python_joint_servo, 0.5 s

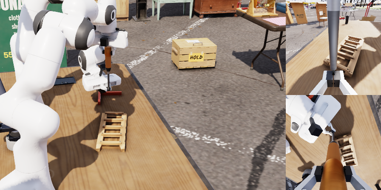R joints 40 31 22 78 -12 73 8, 454 228 324, 1 1 -100, 82 -58 0, 34. L joints -10 21 -1 150 93 82 10, 451 239 121, 25 -96 -14, -97 -25 0, 2. Camera 111 -1511 940, 26 86 -43, 96 -28 2
right.servo_j([0.695, 0.543, 0.386, 1.361, -0.210, 1.269, 0.135])
right.gripper.move(0.034)
left.servo_j([-0.172, 0.359, -0.013, 2.615, 1.621, 1.432, 0.172])
left.gripper.move(0.002)

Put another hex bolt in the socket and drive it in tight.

right.servo_j([0.735, 0.532, 0.335, 1.368, -0.191, 1.262, 0.447])
right.gripper.move(0.000)
left.servo_j([-0.172, 0.357, -0.012, 2.616, 1.622, 1.434, 0.172])
left.gripper.move(0.000)
